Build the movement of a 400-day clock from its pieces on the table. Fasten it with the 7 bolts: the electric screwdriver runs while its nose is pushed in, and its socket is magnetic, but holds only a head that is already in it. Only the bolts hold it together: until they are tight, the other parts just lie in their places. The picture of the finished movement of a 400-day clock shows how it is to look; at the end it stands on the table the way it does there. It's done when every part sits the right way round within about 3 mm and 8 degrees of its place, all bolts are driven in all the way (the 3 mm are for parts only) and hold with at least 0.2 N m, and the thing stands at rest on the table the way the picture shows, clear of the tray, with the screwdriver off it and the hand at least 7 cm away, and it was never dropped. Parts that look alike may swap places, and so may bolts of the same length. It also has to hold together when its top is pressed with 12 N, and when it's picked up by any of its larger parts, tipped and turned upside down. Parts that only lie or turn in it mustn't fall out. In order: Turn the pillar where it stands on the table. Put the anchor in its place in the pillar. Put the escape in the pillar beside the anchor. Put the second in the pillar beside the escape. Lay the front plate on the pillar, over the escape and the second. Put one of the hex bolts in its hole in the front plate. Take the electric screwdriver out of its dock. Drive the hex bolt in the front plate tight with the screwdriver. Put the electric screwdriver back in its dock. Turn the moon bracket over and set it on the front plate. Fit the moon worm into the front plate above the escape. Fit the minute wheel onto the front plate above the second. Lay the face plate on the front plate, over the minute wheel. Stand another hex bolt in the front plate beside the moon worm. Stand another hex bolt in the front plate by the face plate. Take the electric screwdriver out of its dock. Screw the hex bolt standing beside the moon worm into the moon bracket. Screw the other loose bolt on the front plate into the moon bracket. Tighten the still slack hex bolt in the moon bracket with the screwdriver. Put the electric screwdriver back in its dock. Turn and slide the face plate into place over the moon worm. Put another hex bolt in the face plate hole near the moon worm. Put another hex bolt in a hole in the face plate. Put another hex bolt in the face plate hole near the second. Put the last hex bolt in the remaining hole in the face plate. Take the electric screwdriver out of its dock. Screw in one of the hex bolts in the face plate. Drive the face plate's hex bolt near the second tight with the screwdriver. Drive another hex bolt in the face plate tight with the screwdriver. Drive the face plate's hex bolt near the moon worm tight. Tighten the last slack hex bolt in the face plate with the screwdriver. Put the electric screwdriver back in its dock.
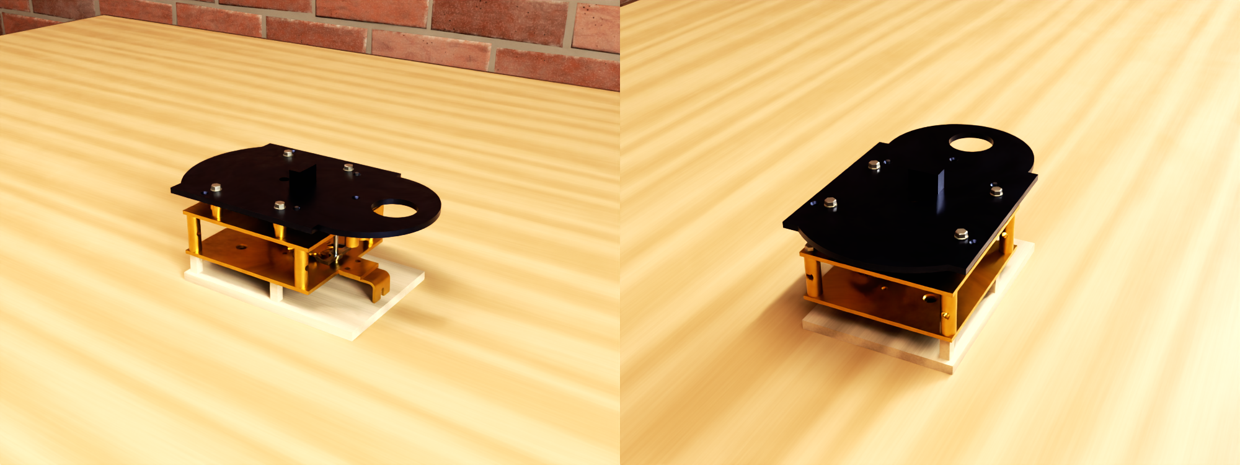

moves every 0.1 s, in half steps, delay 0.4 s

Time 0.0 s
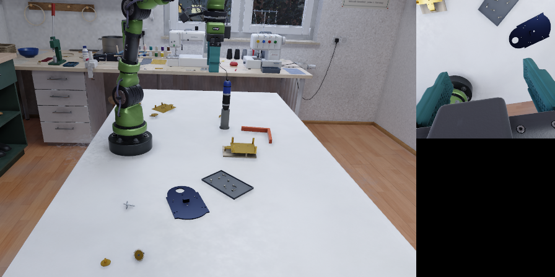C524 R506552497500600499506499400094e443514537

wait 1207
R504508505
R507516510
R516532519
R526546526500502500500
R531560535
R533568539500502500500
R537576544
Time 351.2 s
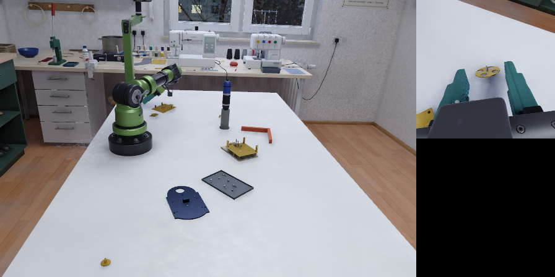C524 R414637674426561471450479584048e463584615

hold
hold
R501500498500500500497
hold
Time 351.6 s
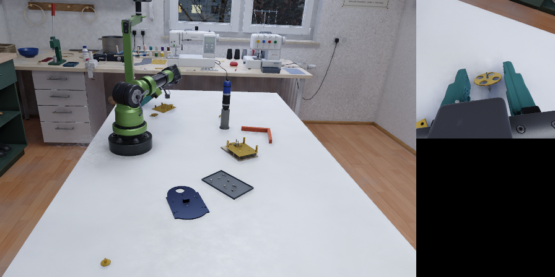C524 R411640673427561470449479583045e463585615

hold
hold
R500500500500500500497
hold
R500500500500500500497
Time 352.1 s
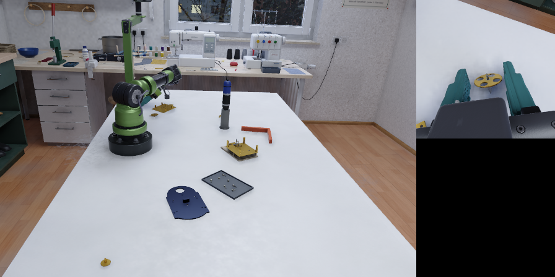C524 R411640673427561470449479583045e463585615

hold
R500500500500500500497
hold
hold
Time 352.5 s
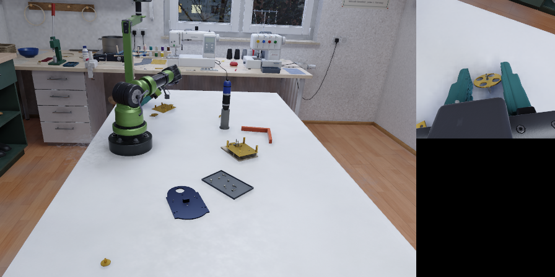C524 R411640673427561470449479583037e463585615

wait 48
R499494502
R499486502
R501474498500502500500
R505464496500508497500
R521462491501526491500e563454457
R535462483502542487500
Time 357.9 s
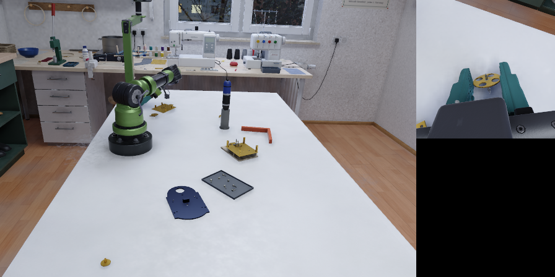C524 R411638673427561470449479583036e463584615

R545460478502554484500
R550462475501558481500
R554462473498562479500
R557462472495562479500
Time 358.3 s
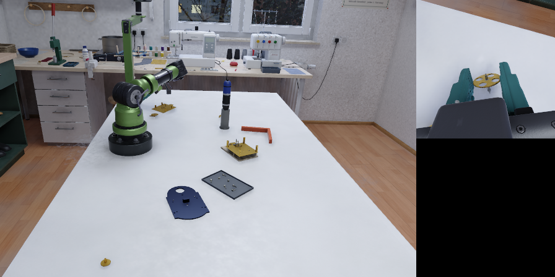C524 R415630671426566484464481591036e475575606

R559462473494562481500
R560462472491562481500
R560460469489562485500
R559460466486562485500
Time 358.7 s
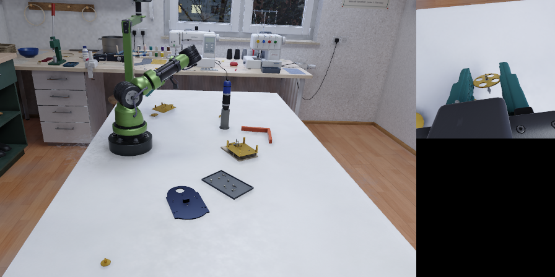C524 R427622665437576516505484599036e486554586

R559462463485560484500
R559462463483560485500
R559462463483562490500
R558460461481562492500
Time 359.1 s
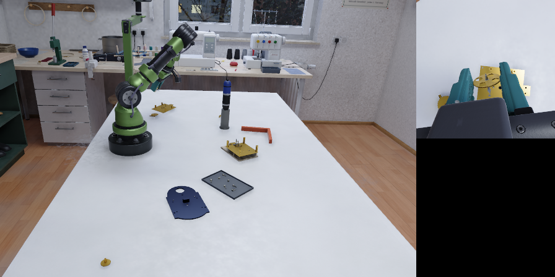C524 R440613658460585535548487587036e477533569

R558458458480560493500
R557458459479562495500
R557460459478562496500
R555460458478560499500
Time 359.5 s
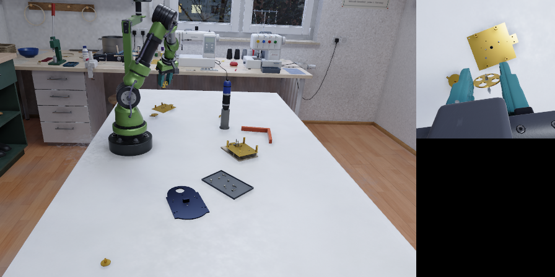C524 R453604650485592536581491557036e458519559

R553458457479560502500
R553458457479562505500
R554462460481562506500
R553466462481558509500
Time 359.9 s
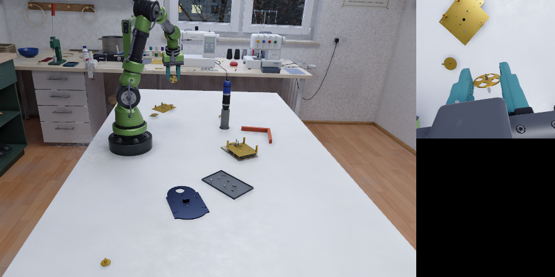C524 R465595641502597524599494516036e446515556

R545468466484552508500
R534470470487544508500
R522480479491532506500
R514488488495520504500
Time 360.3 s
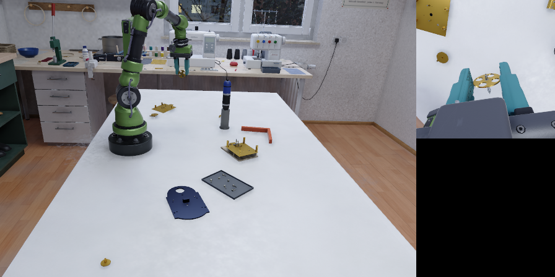C524 R477586632504600508595498470036e447515556

R506494495496508502500
hold
hold
R500500500500500500500
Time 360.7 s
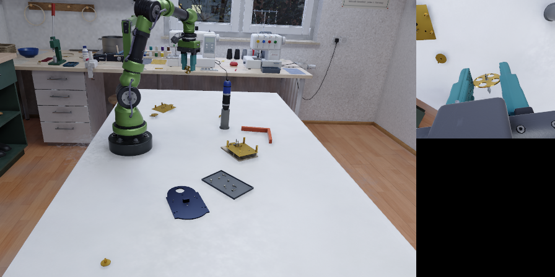C524 R482582627501600501585500447036e449515557

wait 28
R505498496
R513496492497500500500
R526492482495498504500
R542488469491498506500
R559486456488498506500
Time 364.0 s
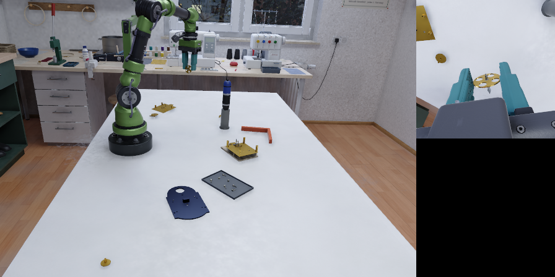C524 R482581627501600500584499446036e450516557

R573486447486496509500
R581490443485496511500
R584496442484498508500
R584498442484496508500
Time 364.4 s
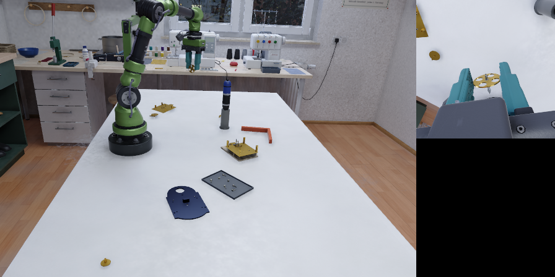C524 R489579621498600495585499447036e454517557

R583500439483496510500
R585502438483496510500
R583502439483496507500
R577506445484496505500
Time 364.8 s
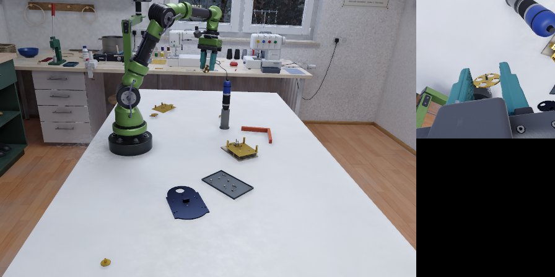C524 R507577609491598483586500449036e465522559

R569510446485496507500
R558522453488496506500
R550540462489498505500
R541562471490498503500
